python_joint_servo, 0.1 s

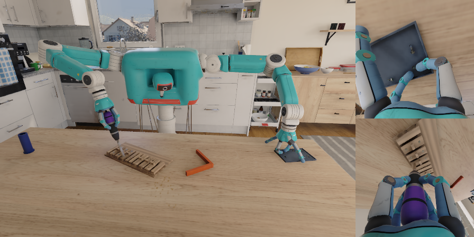R joints 94 66 -96 124 88 -49 -6, 408 -165 169, 16 30 -94, 9 94 32, 28, tips 0 -21 123, 20 0 122, 0 21 122, -21 0 122. L joints 5 93 -40 90 -86 54 -57, 294 629 2, 1 0 -100, 57 -83 0, 12, tips 0 13 111, 96 0 108, 0 -13 111, -96 0 109. Torso joints 427. Base. Camera 1140 234 535, -91 -12 -40, -13 99 -2
right.servo_j([1.632, 1.159, -1.678, 2.169, 1.528, -0.863, -0.101])
right.gripper.move(0.028)
right.move_thumb(0.000, -0.021, 0.123)
right.move_index(0.020, 0.000, 0.122)
right.move_middle(0.000, 0.021, 0.122)
right.move_ring(-0.021, 0.000, 0.122)
left.servo_j([0.095, 1.622, -0.693, 1.565, -1.503, 0.936, -0.994])
left.gripper.move(0.012)
left.move_thumb(0.000, 0.013, 0.111)
left.move_index(0.096, 0.000, 0.108)
left.move_middle(0.000, -0.013, 0.111)
left.move_ring(-0.096, 0.000, 0.109)
torso.move(0.427)
base.move(0.000, 0.000, 0.000)

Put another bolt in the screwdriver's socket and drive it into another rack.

right.servo_j([1.538, 1.286, -1.677, 2.245, 1.432, -0.711, -0.132])
right.gripper.move(0.014)
right.move_thumb(0.001, 0.002, 0.110)
right.move_index(-0.009, -0.003, 0.104)
right.move_middle(0.001, -0.011, 0.101)
right.move_ring(0.009, -0.003, 0.103)
left.servo_j([0.097, 1.612, -0.696, 1.553, -1.506, 0.938, -1.000])
left.move_index(0.096, 0.000, 0.109)
